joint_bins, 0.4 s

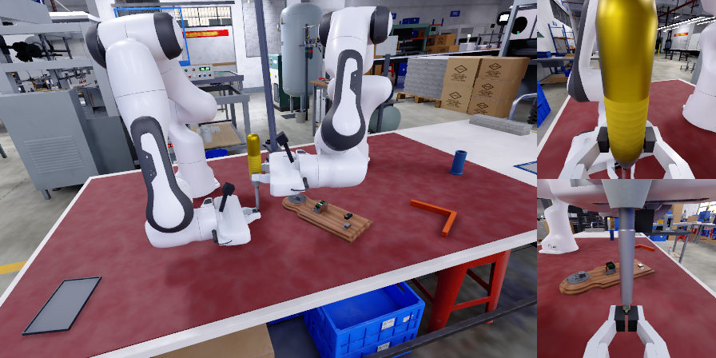R joints -18 35 11 137 80 85 10, 460 -201 94, 0 100 0, 100 0 0, 3. L joints 41 33 -2 112 112 79 33, 461 -187 220, -26 -96 4, -96 26 1, 33. Camera 1099 -320 519, -87 22 -44, 28 96 -6

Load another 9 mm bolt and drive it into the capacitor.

128 128 128 128 128 128 128 17 128 127 128 128 128 127 129 0
